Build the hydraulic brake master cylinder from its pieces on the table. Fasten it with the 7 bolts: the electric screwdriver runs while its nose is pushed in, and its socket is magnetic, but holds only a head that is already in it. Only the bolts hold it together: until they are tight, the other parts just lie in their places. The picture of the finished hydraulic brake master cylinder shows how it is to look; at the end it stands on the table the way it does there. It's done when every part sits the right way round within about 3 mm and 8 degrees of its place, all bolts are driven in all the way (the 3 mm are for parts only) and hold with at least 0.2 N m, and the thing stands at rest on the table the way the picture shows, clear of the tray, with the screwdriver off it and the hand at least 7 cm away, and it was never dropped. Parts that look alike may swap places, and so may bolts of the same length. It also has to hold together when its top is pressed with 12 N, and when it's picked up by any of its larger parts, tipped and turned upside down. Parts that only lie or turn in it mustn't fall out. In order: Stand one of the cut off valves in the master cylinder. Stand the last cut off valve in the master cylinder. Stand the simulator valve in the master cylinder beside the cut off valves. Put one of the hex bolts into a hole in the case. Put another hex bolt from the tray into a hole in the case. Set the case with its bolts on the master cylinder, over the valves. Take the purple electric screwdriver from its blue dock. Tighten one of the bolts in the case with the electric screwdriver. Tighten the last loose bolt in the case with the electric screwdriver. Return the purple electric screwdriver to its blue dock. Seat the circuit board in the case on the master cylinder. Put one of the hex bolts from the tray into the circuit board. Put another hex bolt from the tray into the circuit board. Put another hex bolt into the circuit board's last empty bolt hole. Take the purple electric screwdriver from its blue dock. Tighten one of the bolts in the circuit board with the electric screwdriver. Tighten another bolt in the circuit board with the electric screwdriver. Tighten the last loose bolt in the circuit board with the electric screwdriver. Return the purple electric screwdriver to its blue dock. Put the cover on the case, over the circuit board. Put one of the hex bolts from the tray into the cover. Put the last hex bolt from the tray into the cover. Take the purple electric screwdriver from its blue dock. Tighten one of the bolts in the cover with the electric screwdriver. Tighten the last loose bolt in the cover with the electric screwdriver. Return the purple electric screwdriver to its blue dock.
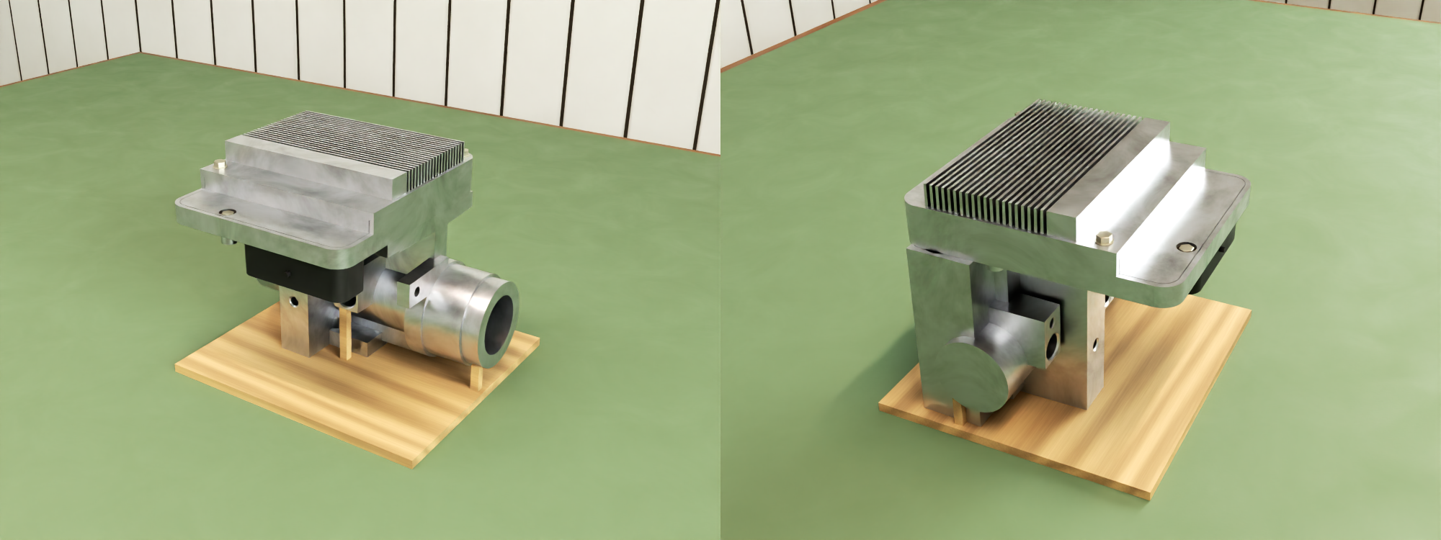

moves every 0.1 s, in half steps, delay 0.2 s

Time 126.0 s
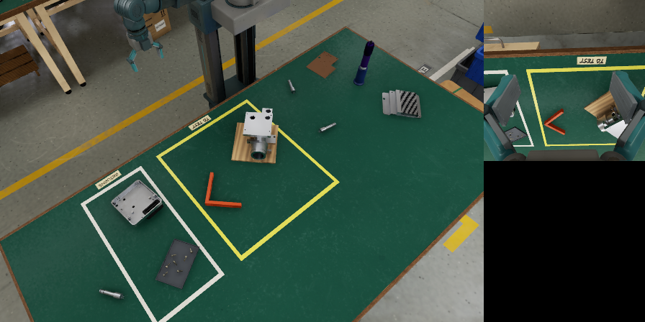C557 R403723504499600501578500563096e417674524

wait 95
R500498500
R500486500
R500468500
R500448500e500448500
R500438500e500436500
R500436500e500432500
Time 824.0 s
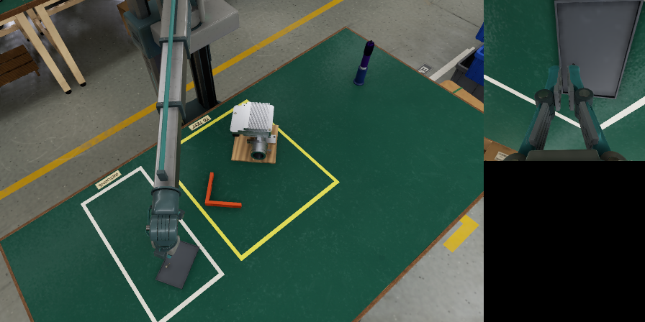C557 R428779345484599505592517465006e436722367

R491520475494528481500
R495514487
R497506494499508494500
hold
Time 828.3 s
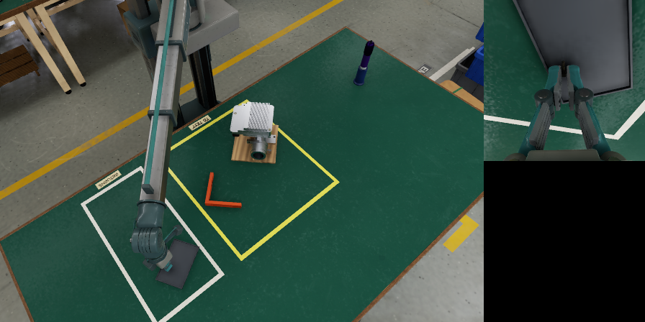C557 R426790339500600502582500443006e426731363

R500502500
hold
hold
hold
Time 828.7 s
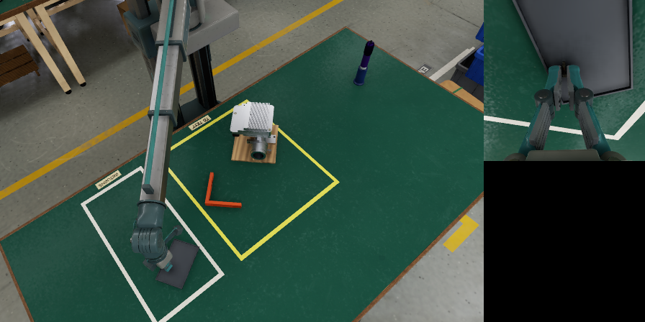C557 R426790339500600501582500443006e426731363

hold
hold
hold
R500500500
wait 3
R502502498
R503502495
R507502493
R508502490
R510502488
R510502488
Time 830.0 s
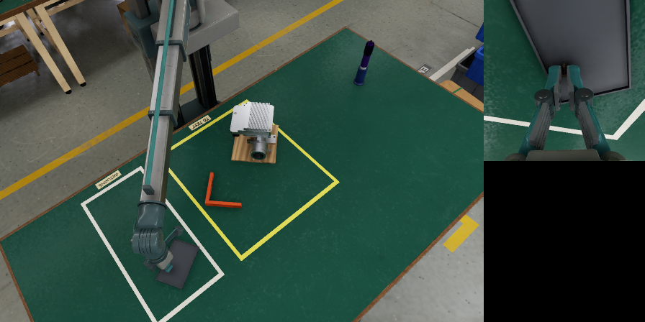C557 R426790338500600501582500443006e426731362

R510502488
R508502490
R508502490
R507504493
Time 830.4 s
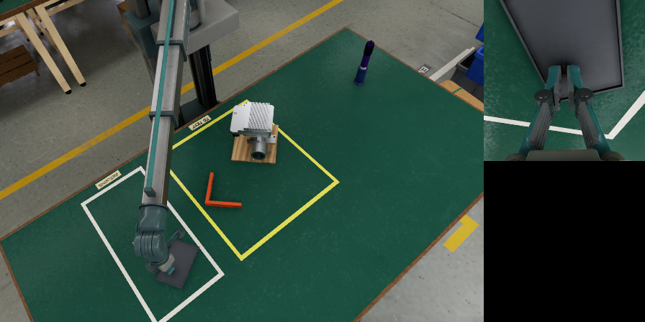C557 R428790336500600502582501443006e427731360

hold
hold
R502502498
hold
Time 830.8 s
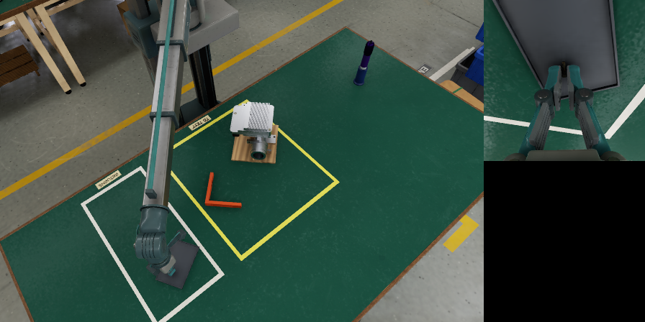C557 R429790335500600502582501443006e428731359

hold
hold
R500498500500500500505
R500486500
R500472500500500500511
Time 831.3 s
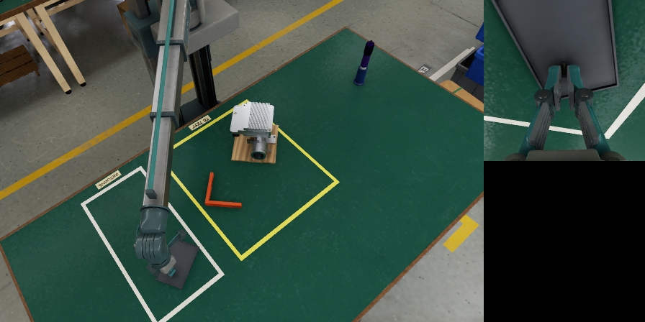C557 R429790335500600502582501443006e428731359

R500462500
R500462502
hold
hold
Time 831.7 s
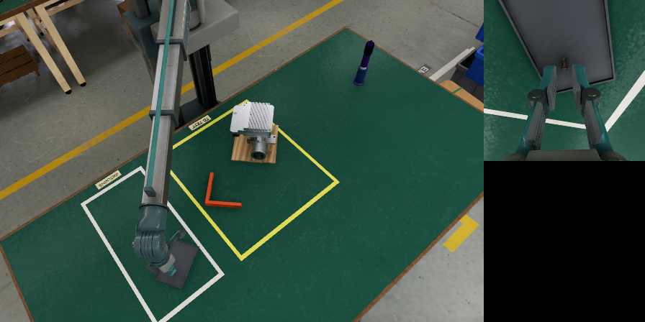C557 R429786335500600501582500443017e428728359

hold
hold
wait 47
R500500500500490500500
R500498498500480500500
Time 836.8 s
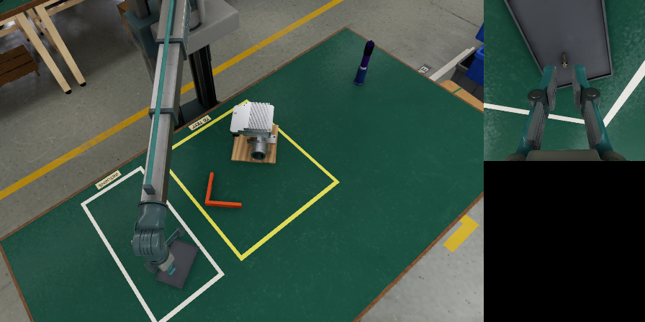C557 R429784335500600502582501443018e428725359

R500500498500468500500
R500500498500460500500
R500500498500454500500
R498500498500452500500
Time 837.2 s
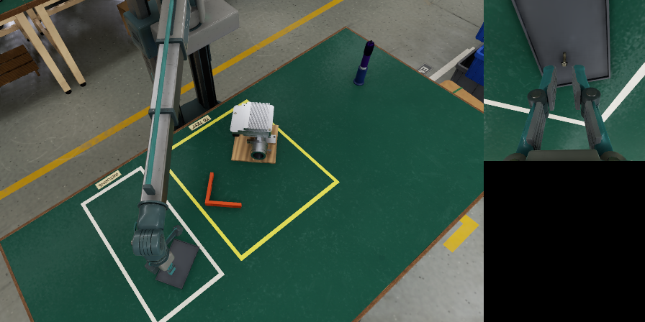C557 R429784335500600502587501451018e428725359

R498500498500452500500
R498500498500452500500
R498500498500452498500
R500500498500452498500
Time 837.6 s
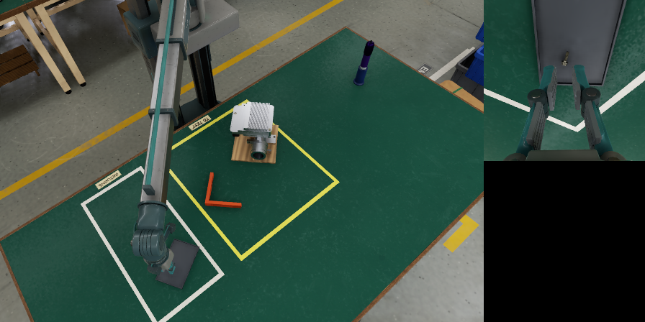C557 R429784335500600502598501478017e428725359

R500500498500452500500
R500500498500452500497
R498500498500452500500
R498500500500452500500
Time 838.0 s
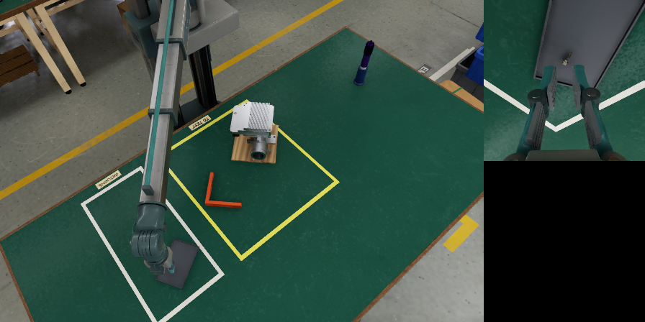C557 R428784334500600501600500505018e428725359

R498500500500452500500
R500502500500452500500
R500502500500452500500
R500502498500452500500
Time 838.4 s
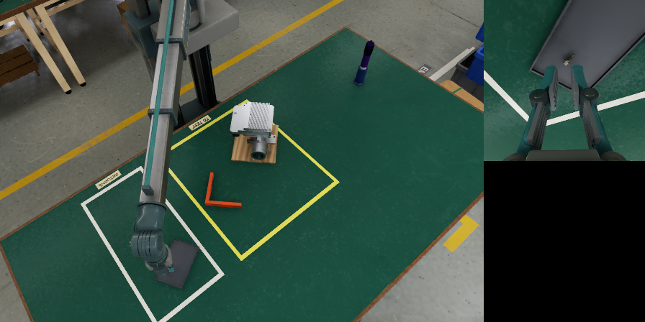C557 R428784334499600501595500532015e428725358

R500502498500452500500
R500500498500454500500
R500500498500454500500
R500500498500452500500
